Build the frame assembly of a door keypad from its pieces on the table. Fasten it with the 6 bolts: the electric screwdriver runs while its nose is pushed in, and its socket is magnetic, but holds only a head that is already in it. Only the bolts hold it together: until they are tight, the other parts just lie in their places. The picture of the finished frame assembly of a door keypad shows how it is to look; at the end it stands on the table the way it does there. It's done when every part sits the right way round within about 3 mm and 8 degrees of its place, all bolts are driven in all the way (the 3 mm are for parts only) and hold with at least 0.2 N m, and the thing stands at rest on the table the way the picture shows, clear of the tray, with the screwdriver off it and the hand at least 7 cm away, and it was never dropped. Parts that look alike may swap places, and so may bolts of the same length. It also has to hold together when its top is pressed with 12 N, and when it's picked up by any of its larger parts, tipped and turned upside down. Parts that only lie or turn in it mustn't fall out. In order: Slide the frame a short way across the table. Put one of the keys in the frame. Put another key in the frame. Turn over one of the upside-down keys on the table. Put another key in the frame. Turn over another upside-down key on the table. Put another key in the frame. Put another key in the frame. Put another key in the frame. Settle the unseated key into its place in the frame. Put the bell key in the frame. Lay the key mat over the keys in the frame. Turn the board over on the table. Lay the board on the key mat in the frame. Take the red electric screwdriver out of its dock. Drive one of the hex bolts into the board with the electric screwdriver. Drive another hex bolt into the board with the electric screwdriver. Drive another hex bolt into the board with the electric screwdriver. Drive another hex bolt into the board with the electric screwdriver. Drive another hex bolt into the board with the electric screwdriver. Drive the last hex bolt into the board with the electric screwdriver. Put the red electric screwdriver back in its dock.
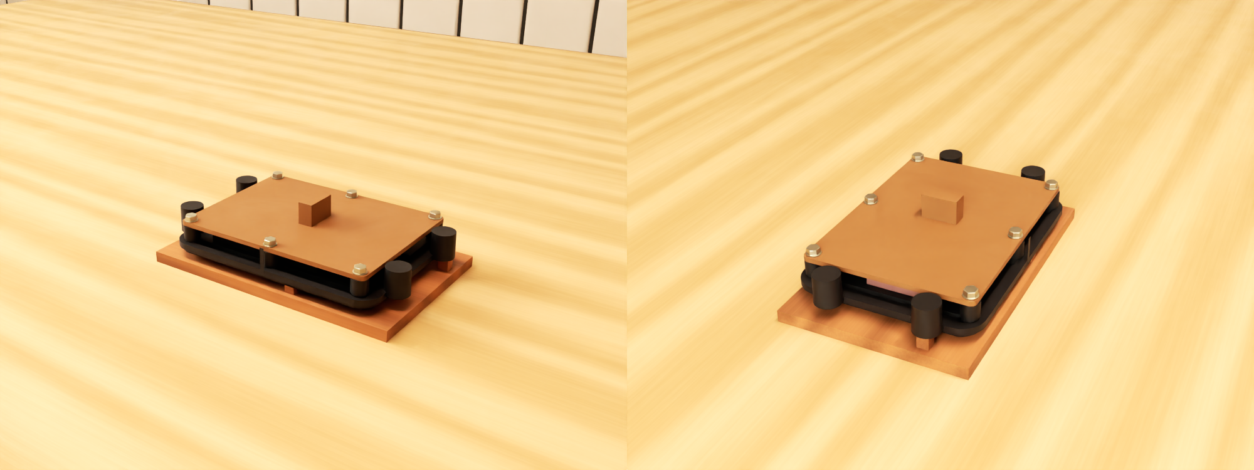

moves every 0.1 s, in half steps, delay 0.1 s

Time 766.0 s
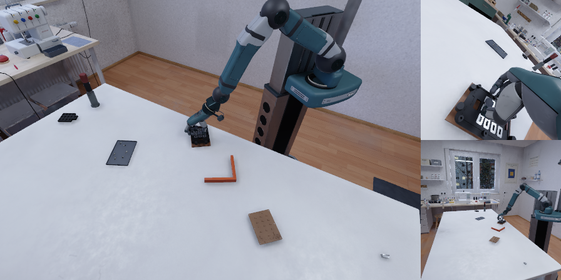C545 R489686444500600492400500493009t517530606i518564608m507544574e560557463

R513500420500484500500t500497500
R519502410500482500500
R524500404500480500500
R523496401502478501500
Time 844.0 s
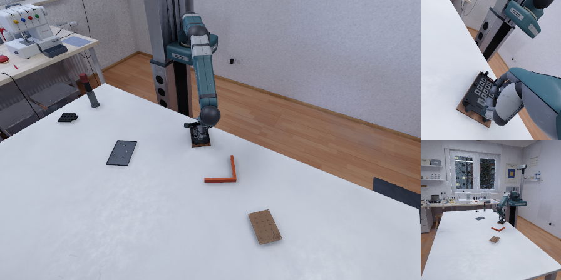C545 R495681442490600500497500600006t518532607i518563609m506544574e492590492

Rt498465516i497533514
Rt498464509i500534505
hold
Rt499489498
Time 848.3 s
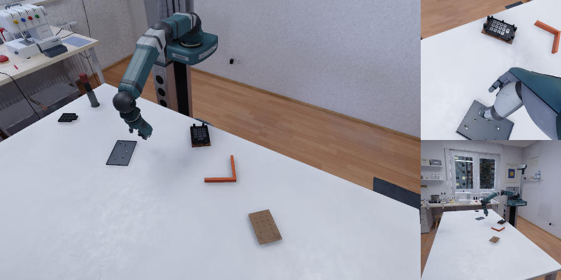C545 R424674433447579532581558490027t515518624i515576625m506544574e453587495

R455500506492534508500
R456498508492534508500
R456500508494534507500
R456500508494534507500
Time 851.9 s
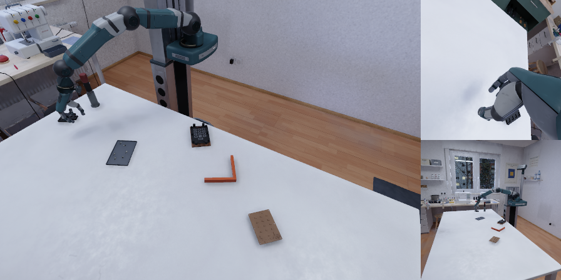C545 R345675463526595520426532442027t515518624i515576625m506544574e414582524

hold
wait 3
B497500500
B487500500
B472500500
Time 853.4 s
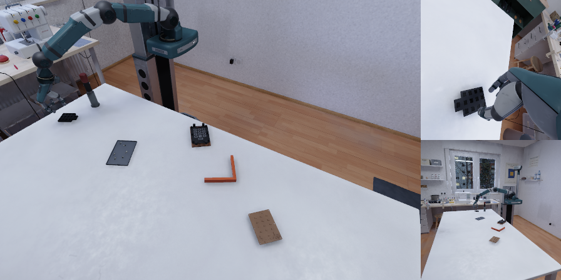C545 R312675483526595520426532441027t515518624i515576625m506544574e382582543

hold
hold
hold
hold
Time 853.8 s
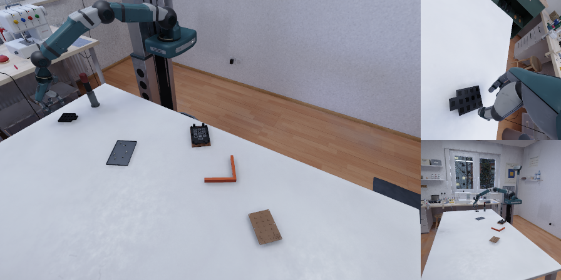C545 R311675484525595520426532441027t515518624i515576625m506544574e380582544

hold
hold
hold
hold
hold
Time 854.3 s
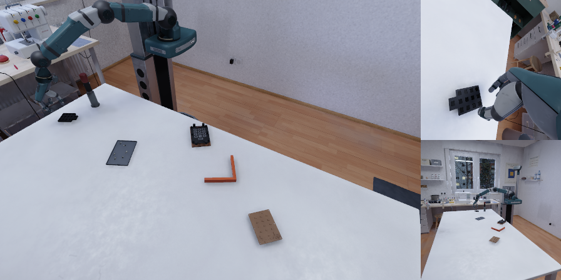C545 R310675484525595520426532441027t515518624i515576625m506544574e380582544

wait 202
R501506502
R500522506
R502536510
R500540511500502500500
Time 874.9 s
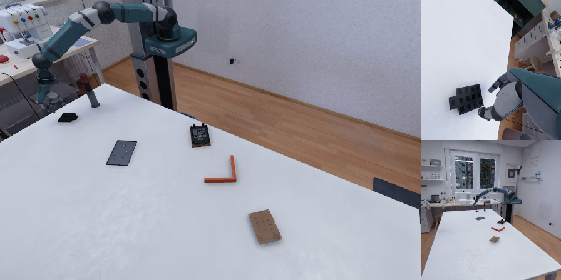C545 R310678485526595520426533441027t515518624i515576625m506544574e380583544

R501538508
R500532504
R501522502
R506514500
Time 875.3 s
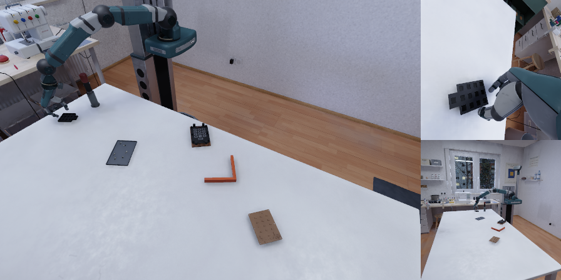C545 R311686486526595520425533442027t515518624i515576625m506544574e379587544

R513508499500498500500
R518502501
R520500502
R520498502501498497500
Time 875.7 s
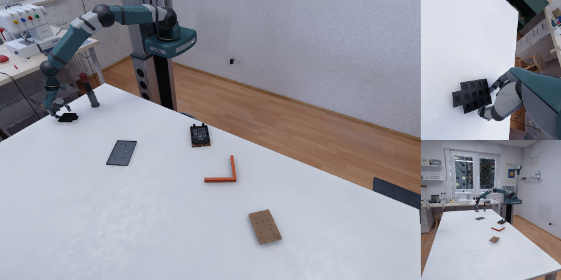C545 R314687486526595520426533441027t515518624i515576625m506544574e379586544

R522498501
R522500501501498497500
R522500501502496499500
R524500501502496499500
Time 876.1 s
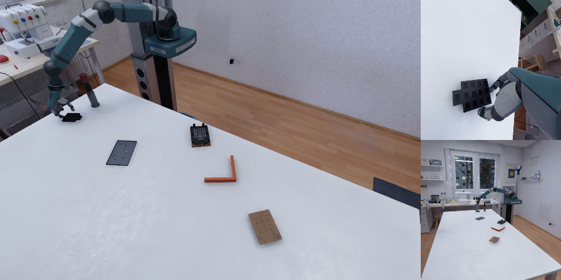C545 R318687487527594522427534441027t515518624i515576625m506544574e381582543

R524500501501498497500
R522498501501498497500
R523498503501498497500
R525500503501498497500
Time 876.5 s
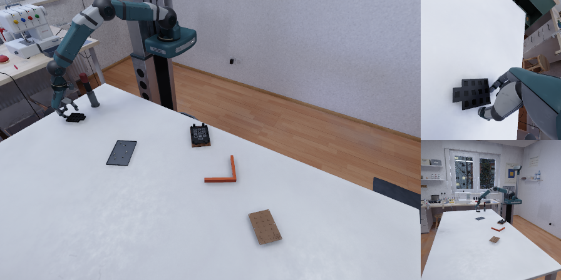C545 R323687487527593523429536439027t515518624i515576625m506544574e383578543

R522500501501498497500
R522500501501498497500
R520500502502498499500
hold
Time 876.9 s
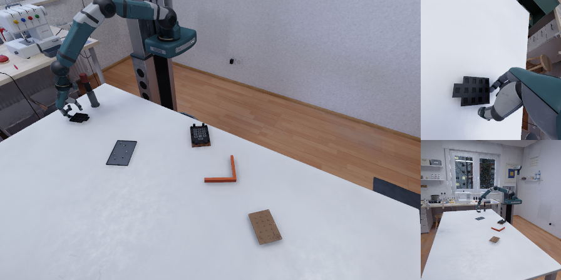C545 R328687488528593524430537439027t515518624i515576625m506544574e384575542

R503500501
R500500500
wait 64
R504500500
R513500499502498499500
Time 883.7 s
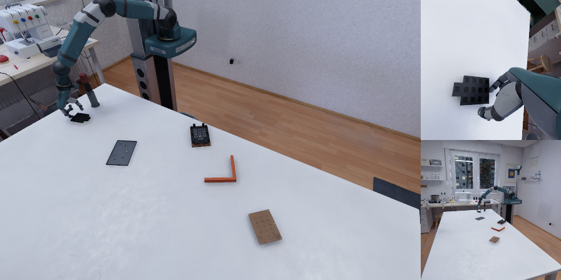C545 R329687488528593525430537439027t515518624i515576625m506544574e385574542

R519498499502496499500
R523500499502496499500
R523500499
R523498497502498499500
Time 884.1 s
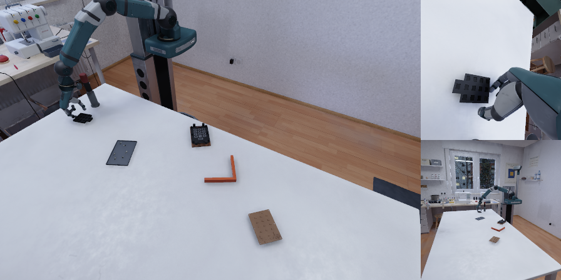C545 R333687488528592526432538437027t515518624i515576625m506544574e386572542

R523498497502496499500
R523498497502496499500
R523498499
R525498498502498499500
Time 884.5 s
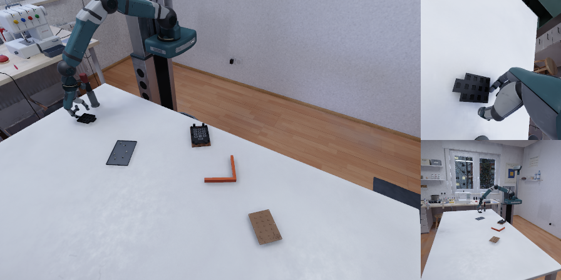C545 R338687487528592527434539436027t515518624i515576625m506544574e388570541

R525500498502496499500
R524500496502496499500
R523500499
R523498499502498499500
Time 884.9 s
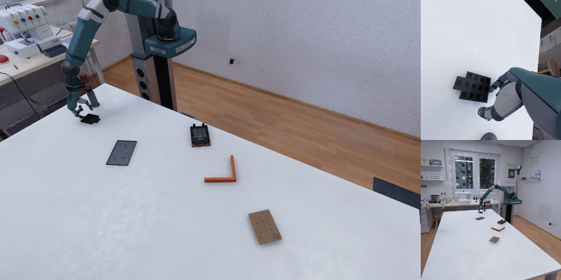C545 R343687487528592529436540435027t515518624i515576625m506544574e390568540

R523498499502496499500
R523500499502496499500
R523500499502496499500
R523500499
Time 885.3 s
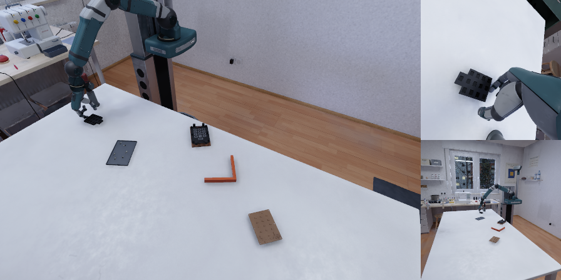C545 R348687487528591530438541433027t515518624i515576625m506544574e392566540

R521498498502498499500
R520498500502498499500
R513494501
R505486502
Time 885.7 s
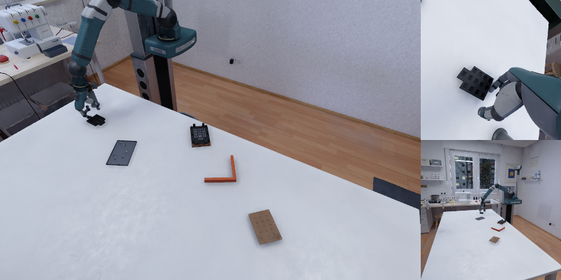C545 R353686487528591531439542433027t515518624i515576625m506544574e394564539

R499476503
R496468502
R496468502
R498480501
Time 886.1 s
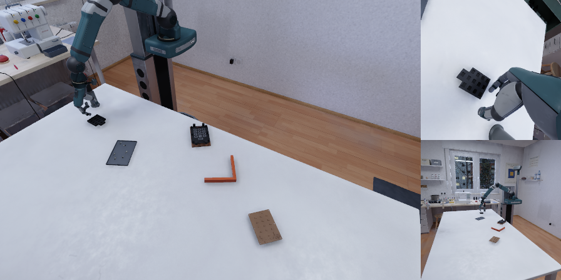C545 R353681487528591531439542433027t515518624i515576625m506544574e395561540

hold
hold
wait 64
R502502499498500501500t500493500i500507500
R504504494493498505500t500484500i500516500
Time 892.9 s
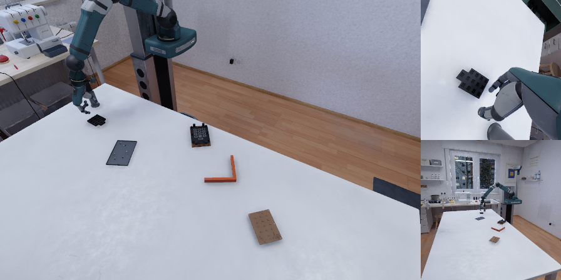C545 R352679487528591531439542433027t515518624i515576625m506544574e396559541

R508508488489494511500
R511512485483490516500t500490500
R511512480480488519500
R513514479479488522500
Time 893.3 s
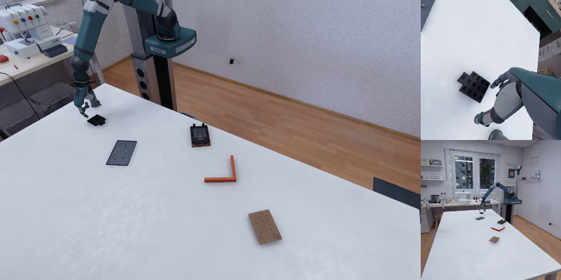C545 R354681485520595525439532427050t515503624i515592626m506544574e397558541

R513516479479488522500
R512514482481490521500
R511512485484492518500
R510512487487492514500
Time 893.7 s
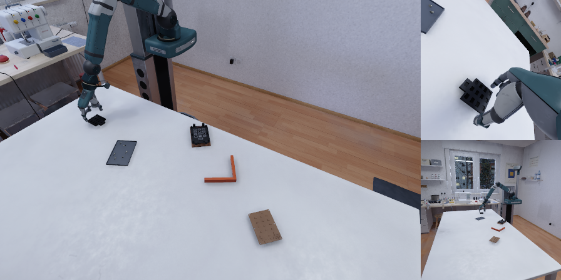C545 R355684480503599511443511419051t515501624i515592625m506544574e400557540

R507510491489494511500
hold
R502500499
hold
